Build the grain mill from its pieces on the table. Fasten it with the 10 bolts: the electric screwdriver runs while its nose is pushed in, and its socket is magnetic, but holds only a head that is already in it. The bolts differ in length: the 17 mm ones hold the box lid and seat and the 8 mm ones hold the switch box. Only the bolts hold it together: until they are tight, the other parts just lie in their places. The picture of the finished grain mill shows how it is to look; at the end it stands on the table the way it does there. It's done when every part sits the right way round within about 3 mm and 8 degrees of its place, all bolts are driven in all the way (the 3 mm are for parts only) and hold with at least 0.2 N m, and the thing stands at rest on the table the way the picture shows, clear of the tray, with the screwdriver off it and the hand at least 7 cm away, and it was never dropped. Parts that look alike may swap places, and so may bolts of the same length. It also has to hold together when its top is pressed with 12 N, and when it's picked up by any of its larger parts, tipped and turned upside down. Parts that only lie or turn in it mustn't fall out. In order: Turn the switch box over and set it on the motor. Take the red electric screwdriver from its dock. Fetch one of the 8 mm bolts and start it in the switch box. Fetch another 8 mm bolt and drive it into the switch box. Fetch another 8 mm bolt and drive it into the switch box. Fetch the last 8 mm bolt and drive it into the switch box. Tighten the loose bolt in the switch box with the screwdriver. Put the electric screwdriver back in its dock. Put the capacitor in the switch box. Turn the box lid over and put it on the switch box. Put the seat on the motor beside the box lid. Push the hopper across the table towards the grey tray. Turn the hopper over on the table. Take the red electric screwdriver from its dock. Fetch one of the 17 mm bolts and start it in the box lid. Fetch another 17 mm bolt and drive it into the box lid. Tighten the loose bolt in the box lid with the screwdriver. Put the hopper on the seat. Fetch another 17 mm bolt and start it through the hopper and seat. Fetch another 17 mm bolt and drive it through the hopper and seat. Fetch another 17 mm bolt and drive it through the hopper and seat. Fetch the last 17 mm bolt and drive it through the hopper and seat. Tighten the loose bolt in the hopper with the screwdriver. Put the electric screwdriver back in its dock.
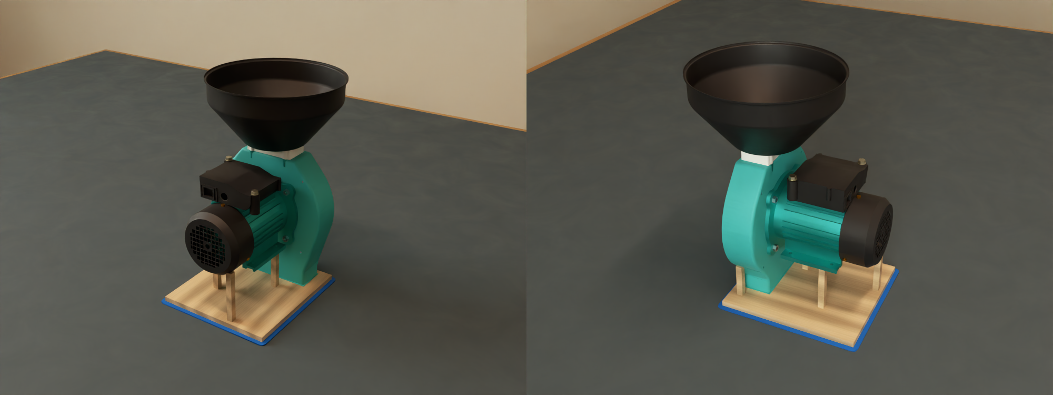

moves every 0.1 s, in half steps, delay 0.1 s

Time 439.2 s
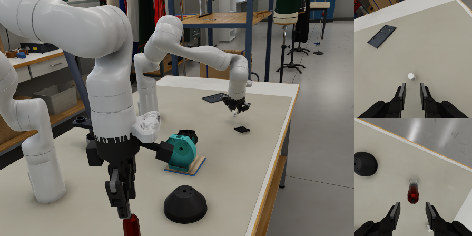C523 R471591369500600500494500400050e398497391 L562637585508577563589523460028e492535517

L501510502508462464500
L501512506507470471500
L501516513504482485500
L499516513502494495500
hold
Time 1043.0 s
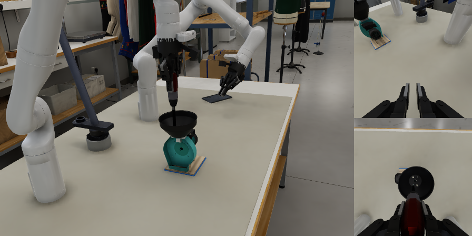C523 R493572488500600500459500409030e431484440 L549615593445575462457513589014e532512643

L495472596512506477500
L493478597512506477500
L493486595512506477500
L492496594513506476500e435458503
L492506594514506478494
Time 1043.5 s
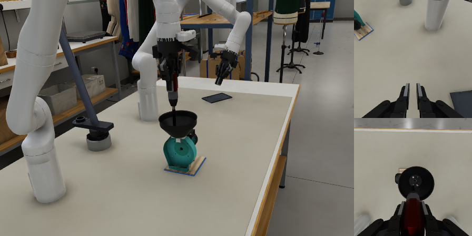C523 R493571488500600500459500409030e431484440 L548610618461588473464513592014e514499648

L489520593514506478500e442480526
L489532593514506478500e441496553
L490542590512506479500e442508566
L490550590512506479500e447514563
L490554590513506476500e447514557
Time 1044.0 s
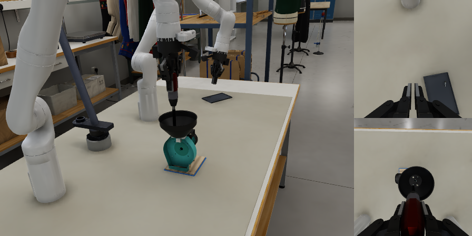C523 R493571488500600500459500409030e431484440 L545617643478596485471508595006e498495658

L489554588513506476500e448514550
L489554588514506478500e452518548
L492552580513506481500
L496550563510504484500
L498544540508502490500
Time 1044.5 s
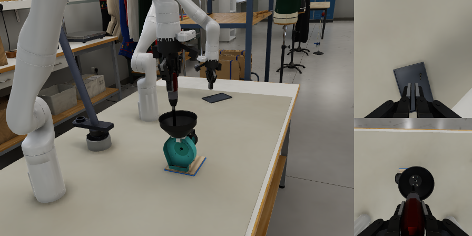C523 R493571488500600500459500409030e431484440 L543631665496600497477502597006e486500671

L497538519
L499526507
L498514501502500499500
hold
hold
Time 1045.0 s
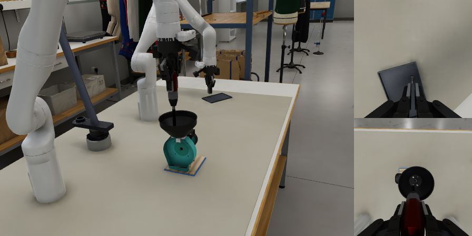C523 R493571488500600500459500409030e431484440 L543638669500600500478500598006e487503674

hold
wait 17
R500500500
R500502500
R500504500
hold
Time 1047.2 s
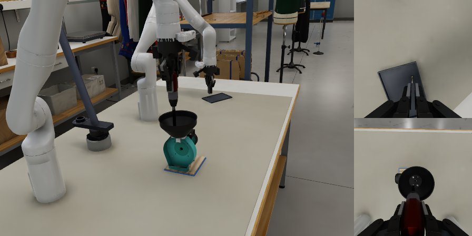C523 R493572488500600500459500409030e431484440 L543638669500600501478499598006e487502674

R500502500
hold
R500502500
R500502500
hold
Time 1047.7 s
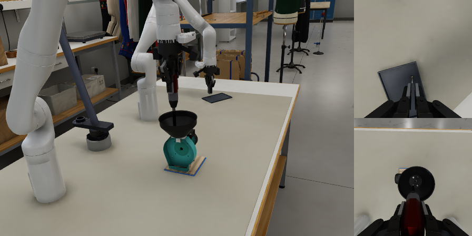C523 R493573488500600500459500409030e431484440 L543638669500600501478499598006e487502674

hold
hold
hold
hold
hold
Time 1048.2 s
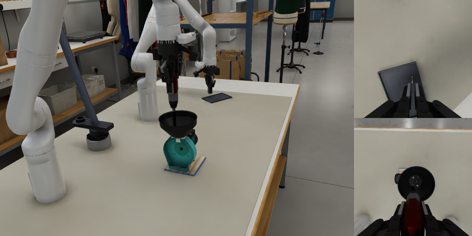C523 R493573488500600500459500409030e431484440 L543638669500600501478499598006e487502674

hold
hold
hold
hold
hold
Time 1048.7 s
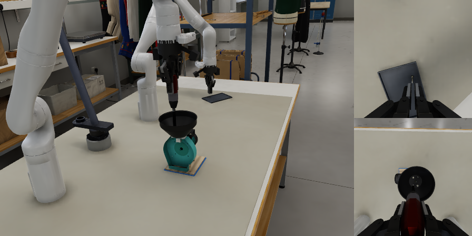C523 R493573488500600500459500409030e431484440 L543638669500600501478499598006e487502674

hold
hold
hold
hold
hold
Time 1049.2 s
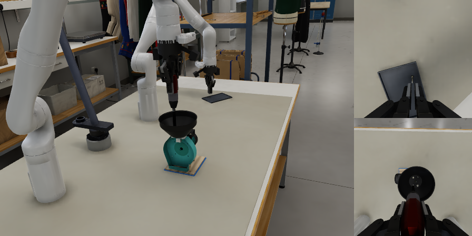C523 R493573488500600500459500409030e431484440 L543638669500600501478499598006e487502674

hold
hold
hold
hold
hold
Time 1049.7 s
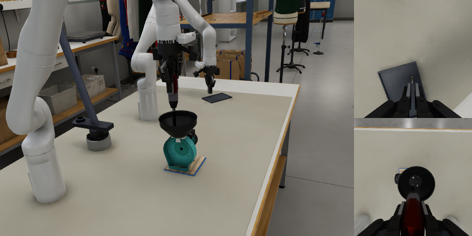C523 R493573488500600500459500409030e431484440 L543638669500600501478499598006e487502674

hold
hold
hold
hold
hold
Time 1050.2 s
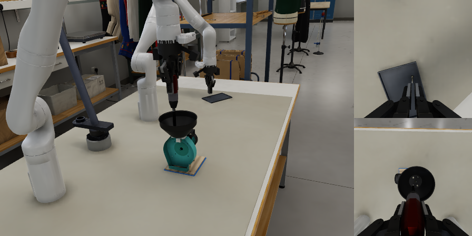C523 R493573488500600500459500409030e431484440 L543638669500600501478499598006e487502674

hold
hold
hold
hold
hold
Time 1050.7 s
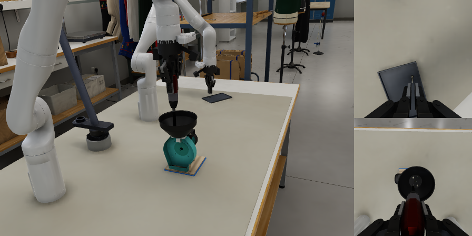C523 R493573488500600500459500409030e431484440 L543638669500600501478499598006e487502674

hold
hold
hold
hold
hold
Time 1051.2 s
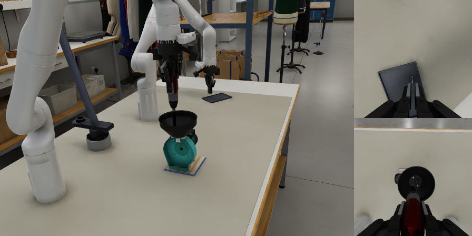C523 R493573488500600500459500409030e431484440 L543638669500600501478499598006e487502674

hold
hold
R500502500 L502508499
R500508500 L502520499
R500508500 L501528497500502500500
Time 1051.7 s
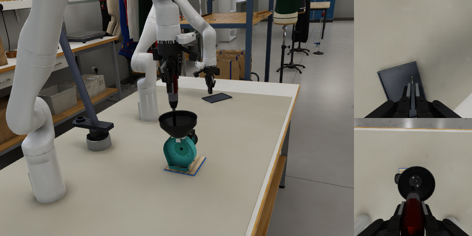C523 R493573488500600500459500409030e431484440 L543639669500600501478499598006e488503674

R500506500 L502526499
L500522500
R498502501 L498516501
L500508500
L500504500
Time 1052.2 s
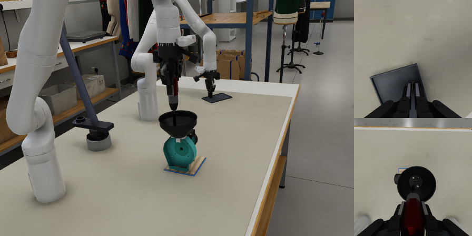C523 R493575488500600500459500409030e432484440 L543645669500600501479499598006e491506676

hold
hold
hold
hold
hold
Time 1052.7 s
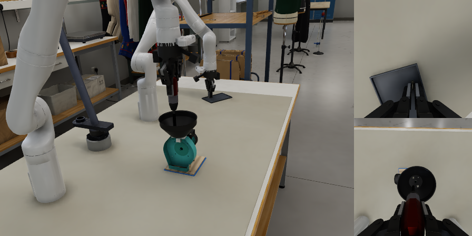C523 R493575488500600500459500409030e431484440 L543645669500600501479499598006e491506676

hold
hold
hold
hold
hold
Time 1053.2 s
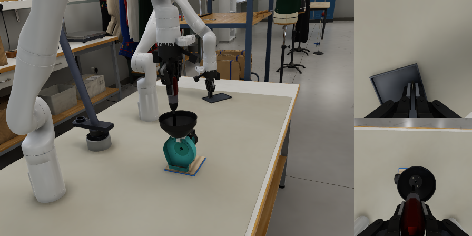C523 R493575488500600500459500409030e431484440 L543645669500600501479499598006e491506676

hold
hold
hold
hold
hold
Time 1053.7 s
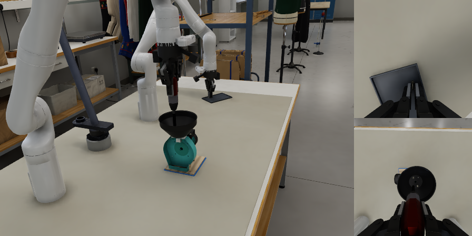C523 R493575488500600500459500409030e431484440 L543645669500600501479499598006e491506676

hold
hold
hold
hold
L500502500
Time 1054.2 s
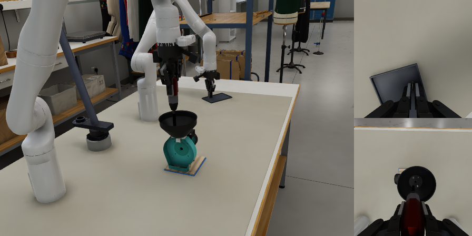C523 R493575488500600500459500409030e431484440 L543645669500600501479499598006e491506676

L500500500
L500498500
hold
hold
L500502500
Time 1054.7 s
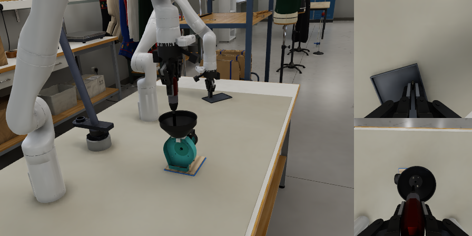C523 R493575488500600500459500409030e431484440 L543645669500600501479499598006e491506676

hold
L502504499
hold
hold
hold
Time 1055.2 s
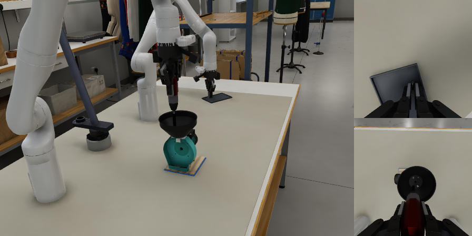C523 R493575488500600500459500409030e431484440 L543645669500600501479499598006e491506676

hold
hold
hold
hold
hold
